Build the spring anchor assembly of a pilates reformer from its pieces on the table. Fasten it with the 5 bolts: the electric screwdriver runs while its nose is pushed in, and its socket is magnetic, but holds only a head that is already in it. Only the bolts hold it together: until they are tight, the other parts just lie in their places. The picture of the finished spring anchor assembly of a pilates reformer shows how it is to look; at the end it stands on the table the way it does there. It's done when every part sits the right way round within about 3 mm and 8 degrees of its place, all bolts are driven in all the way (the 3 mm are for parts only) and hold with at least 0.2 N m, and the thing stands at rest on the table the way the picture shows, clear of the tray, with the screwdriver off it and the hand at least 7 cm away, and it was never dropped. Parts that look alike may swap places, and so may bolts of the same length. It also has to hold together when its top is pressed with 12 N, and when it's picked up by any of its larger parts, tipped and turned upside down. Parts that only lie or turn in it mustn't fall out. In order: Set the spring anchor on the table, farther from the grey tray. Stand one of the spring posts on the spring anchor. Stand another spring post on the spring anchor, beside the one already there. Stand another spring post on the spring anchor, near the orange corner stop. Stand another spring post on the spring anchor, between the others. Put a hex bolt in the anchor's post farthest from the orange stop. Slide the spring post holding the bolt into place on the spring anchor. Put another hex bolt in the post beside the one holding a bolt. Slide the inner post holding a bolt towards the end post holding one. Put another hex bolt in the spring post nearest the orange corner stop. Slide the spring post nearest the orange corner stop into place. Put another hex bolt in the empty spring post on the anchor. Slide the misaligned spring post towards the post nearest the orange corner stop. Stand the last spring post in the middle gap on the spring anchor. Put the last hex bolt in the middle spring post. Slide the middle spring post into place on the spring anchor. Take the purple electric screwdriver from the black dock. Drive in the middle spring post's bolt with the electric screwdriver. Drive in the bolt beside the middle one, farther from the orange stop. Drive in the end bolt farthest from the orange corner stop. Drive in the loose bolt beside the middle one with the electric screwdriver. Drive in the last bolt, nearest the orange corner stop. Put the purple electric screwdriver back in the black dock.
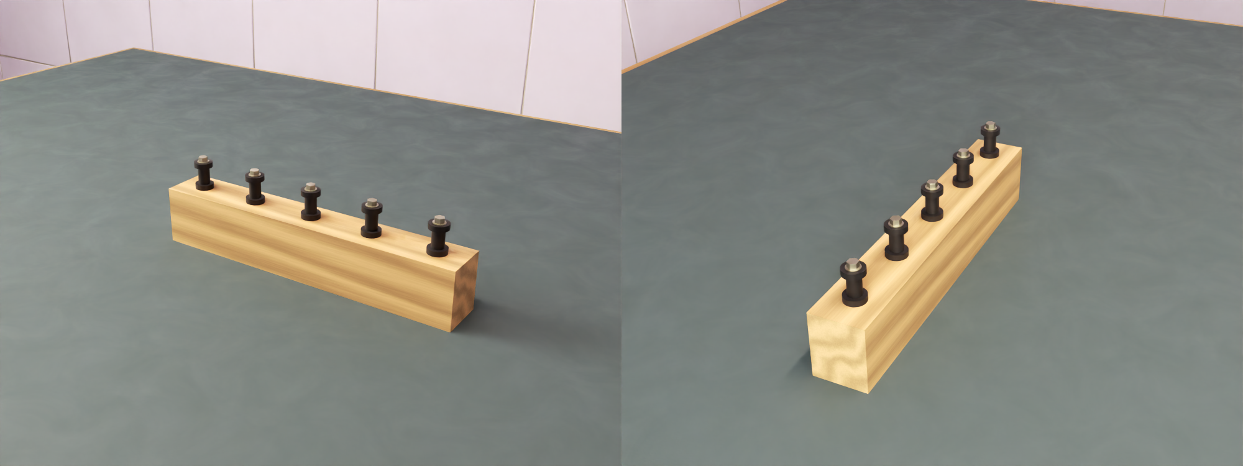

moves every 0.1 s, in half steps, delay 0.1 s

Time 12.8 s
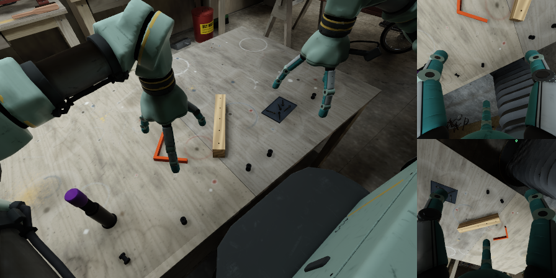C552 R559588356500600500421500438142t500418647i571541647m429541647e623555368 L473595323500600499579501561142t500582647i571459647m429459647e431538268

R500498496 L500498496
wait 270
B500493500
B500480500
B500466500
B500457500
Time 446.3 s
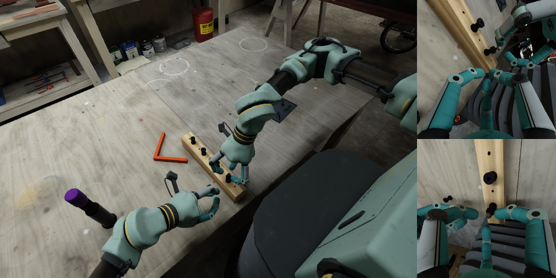C552 R507640324481597485598517488032t500476632i521512632m480512632e570580380 L495644308566553553541415533011t500514647i512494647m488494646e437595211

R500508498519584457500t500505498i494497497m506497497
R500520498517570469500i494497497m506496497
R502530496513552478500t500499501i501501501m498501501
R504540498510532488500t500497502
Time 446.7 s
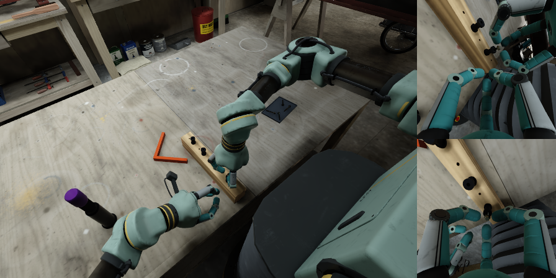C552 R507642324496600497589502454021t500480631i516509630m485509630e560577375 L495644308566553553541415533011t500514647i512494647m488494646e437595211

R504544498
R504536502
R504526500
R504516500
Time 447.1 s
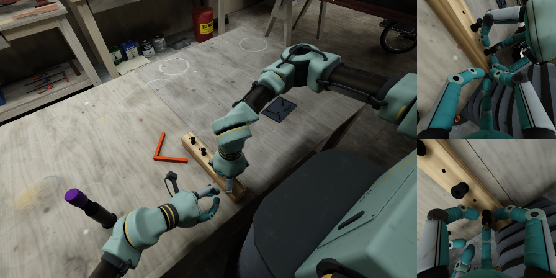C552 R507649324500600500584500445030t500477633i519511632m480512632e557582373 L495644308566553553541415533011t500514647i512494647m488494646e437595211

hold
hold
R502498500
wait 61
Rt500505500i497498500m503498500
Rt500506500i496498500m504498500
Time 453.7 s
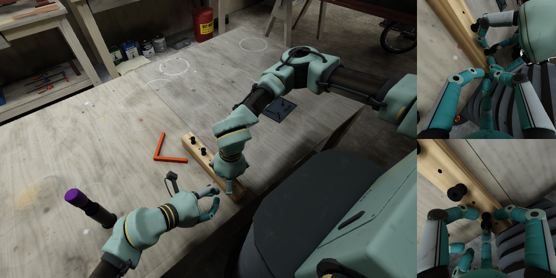C552 R507650324500600500584500445030t500477633i519511632m480512632e557582372 L495644308566553553541415533011t500514647i512494647m488494646e437595211

Ri496498500
Rt500504500i496498500m504498500
Rt500503500i496498500m504498500
Rt500503500i496498500m504498500
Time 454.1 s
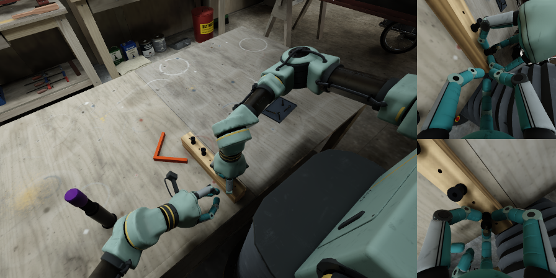C552 R507650324500600500584500445019t500484633i515509632m484509632e557582372 L495644308566553553541415533011t500514647i512494647m488494646e437595211

Rt500504500i496498500m504498500
Rt500504500i496497500m504497500
Rt500504500i496497500m504497500
Ri496497500m502499500
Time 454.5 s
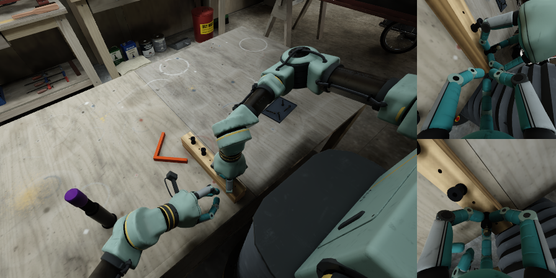C552 R507650324500600500584500445010t500487633i511507633m488507632e557582372 L495644308566553553541415533011t500514647i512494647m488494646e437595211

Rt500501498i498499498m502499498
Rt500502497i496498496m504498496
hold
hold
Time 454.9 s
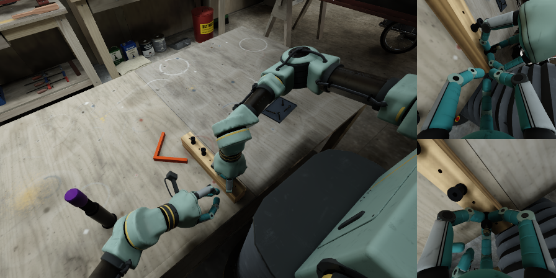C552 R507650324500600500584500445008t500488632i510506633m489506632e557582372 L495644308566553553541415533011t500514647i512494647m488494646e437595211

Rt500502499i497499498m503499498
hold
hold
hold
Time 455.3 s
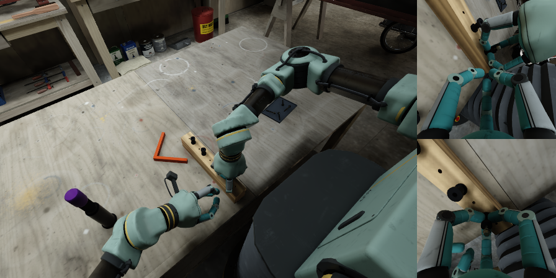C552 R507650324500600500584500445008t500488632i510506632m489506632e557582372 L495644308566553553541415533011t500514647i512494647m488494646e437595211

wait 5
Rm503498498
hold
hold
hold
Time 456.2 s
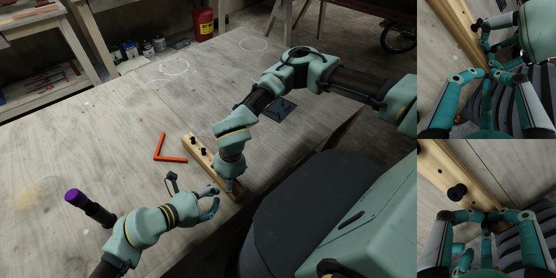C552 R507650324500600500584500445008t500488632i510506632m489506632e557582372 L495644308566553553541415533011t500514647i512494647m488494646e437595211

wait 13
Ri496498497
hold
hold
Ri497498498
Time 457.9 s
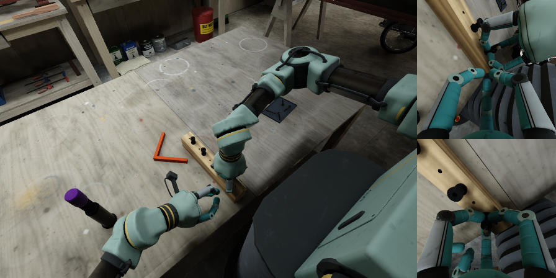C552 R507650324500600500584500445008t500488632i510506632m489506632e557582372 L495644308566553553541415533011t500514647i512494647m488494646e437595211

hold
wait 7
R504498498
R506498496
R508498492
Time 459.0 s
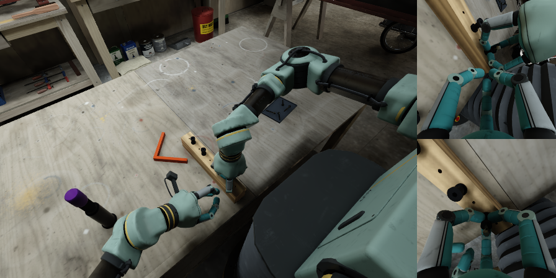C552 R507650324500600500584500445008t500488632i510505632m489506632e557582372 L495644308566553553541415533011t500514647i512494647m488494646e437595211

R512498490
R514498486
R515498483
R515498483
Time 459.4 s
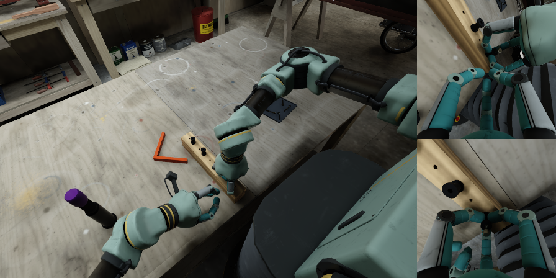C552 R509651323500600500584500445008t500488632i510505632m489506632e557583372 L495644308566553553541415533011t500514647i512494647m488494646e437595211

R515498483i497499498
R516496485
R516496487
R514496490
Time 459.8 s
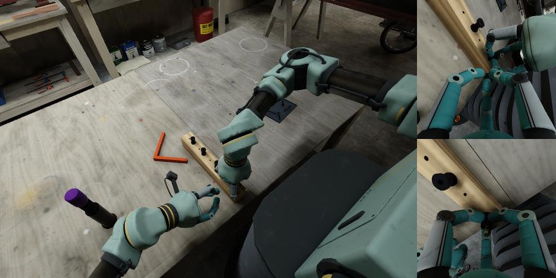C552 R510650320500600500584500446008t500488632i510506632m489506632e557583372 L495644308566553553541415533011t500514647i512494647m488494646e437595211

R512498492
R508498494
R506498496
hold
